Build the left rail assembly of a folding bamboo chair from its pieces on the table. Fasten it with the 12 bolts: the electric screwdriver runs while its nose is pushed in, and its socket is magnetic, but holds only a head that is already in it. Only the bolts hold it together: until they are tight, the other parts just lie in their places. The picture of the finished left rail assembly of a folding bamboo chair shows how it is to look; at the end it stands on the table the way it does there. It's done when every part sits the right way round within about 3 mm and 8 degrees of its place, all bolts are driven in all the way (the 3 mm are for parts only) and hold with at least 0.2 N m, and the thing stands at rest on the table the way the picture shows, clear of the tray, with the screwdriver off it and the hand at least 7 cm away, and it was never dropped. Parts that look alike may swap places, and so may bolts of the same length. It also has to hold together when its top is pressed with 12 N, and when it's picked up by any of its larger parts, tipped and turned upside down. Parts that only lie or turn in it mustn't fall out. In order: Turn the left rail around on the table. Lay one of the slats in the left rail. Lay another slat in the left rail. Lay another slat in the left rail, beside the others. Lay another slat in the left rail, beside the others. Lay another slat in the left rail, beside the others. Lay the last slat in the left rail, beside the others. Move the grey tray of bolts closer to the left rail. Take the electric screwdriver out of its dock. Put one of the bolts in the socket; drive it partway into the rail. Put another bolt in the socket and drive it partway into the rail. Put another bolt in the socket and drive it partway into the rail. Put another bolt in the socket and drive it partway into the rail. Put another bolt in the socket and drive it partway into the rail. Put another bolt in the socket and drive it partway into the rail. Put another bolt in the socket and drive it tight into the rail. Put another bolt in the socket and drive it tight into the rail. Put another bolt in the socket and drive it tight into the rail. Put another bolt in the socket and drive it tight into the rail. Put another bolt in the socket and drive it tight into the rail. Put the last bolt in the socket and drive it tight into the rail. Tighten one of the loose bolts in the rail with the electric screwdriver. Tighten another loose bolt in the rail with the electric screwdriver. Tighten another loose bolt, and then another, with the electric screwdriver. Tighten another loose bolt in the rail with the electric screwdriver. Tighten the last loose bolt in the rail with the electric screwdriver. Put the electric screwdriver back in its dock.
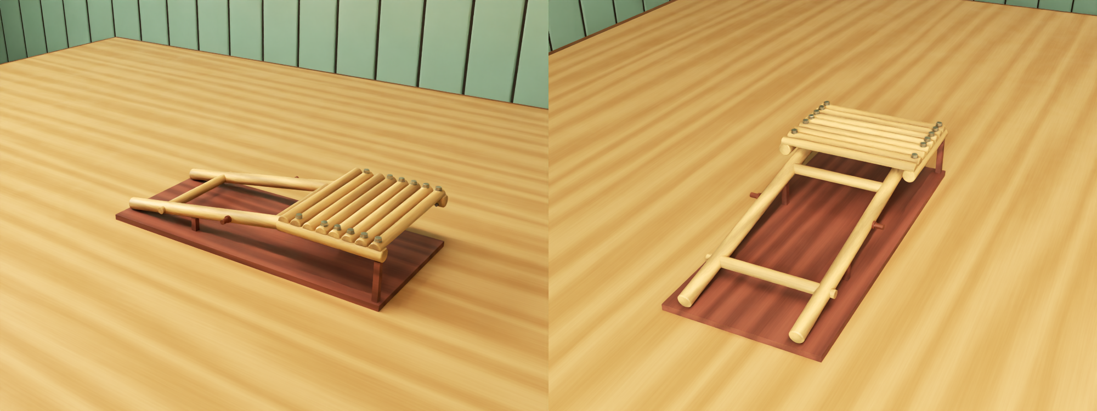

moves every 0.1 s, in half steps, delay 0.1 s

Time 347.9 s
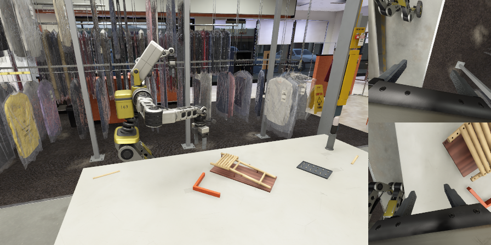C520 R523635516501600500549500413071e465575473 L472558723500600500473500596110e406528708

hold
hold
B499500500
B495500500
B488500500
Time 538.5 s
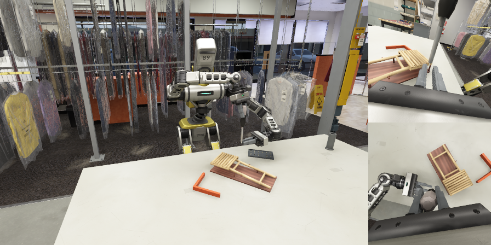C520 R584590513525592471422501437028e499540534 L586631516404516476476498597014e646613600

R492500490 L534498514530492474500
R482500476 L530500516540488466500
R470502462 L526504518546486462500
R458504444 L524506516546482458500
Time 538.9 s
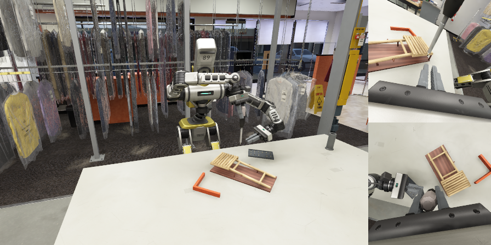C520 R582590509525592471422501437028e497541533 L593630520412541477466480592008e653604603

R452504430 L524506518546476456500
R448506426 L524510518544472456500
R446508426e462514490 L526516518542470456500
R446510428 L528526518538466454500
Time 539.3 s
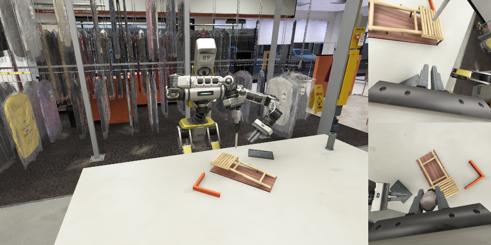C520 R571592494525592471422501437028e489545530 L598632524435574482441466574008e657592602

R448510432 L528534518534464454500
R454514442 L528536518532462454500
R462520450 L528536518528460452500
R470522460498500500500 L528534516522462454500
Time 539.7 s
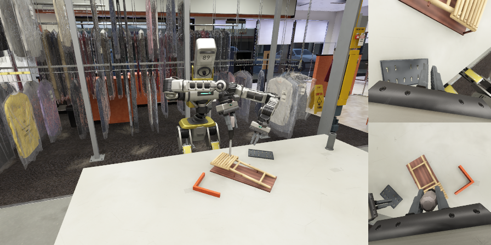C520 R560595479525592471422501437028e482549528 L605640528470595491414477545008e656587597

R476520470 L524530516516468460500
R482516480 L516522514512476470500e488494474
R488510486 L510514508508482480500
R494502494 L506506504504490490500
